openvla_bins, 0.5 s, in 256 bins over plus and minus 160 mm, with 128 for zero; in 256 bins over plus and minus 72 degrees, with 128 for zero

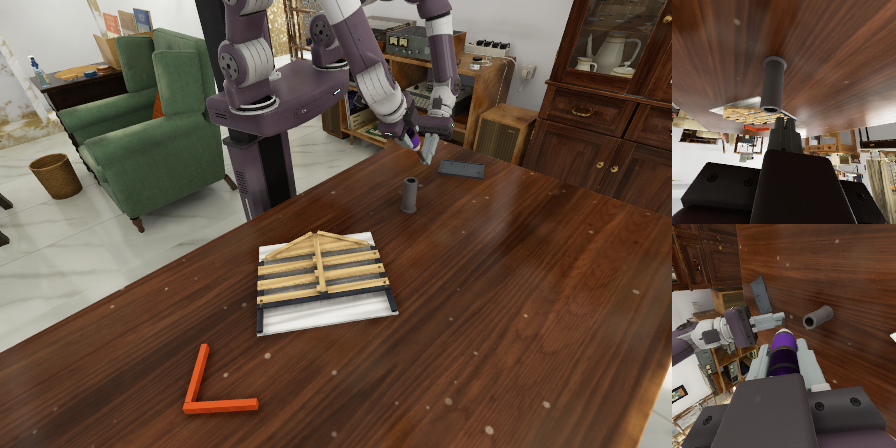R 181 -218 883, 47 25 85, -32 94 -10, 35. L 259 -186 1028, -28 96 -3, 84 23 -49, 2. Base. Camera 1423, -5 -78 -63

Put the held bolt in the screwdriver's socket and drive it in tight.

127 128 125 128 128 128 0 128 128 128 128 128 128 0 128 128 128
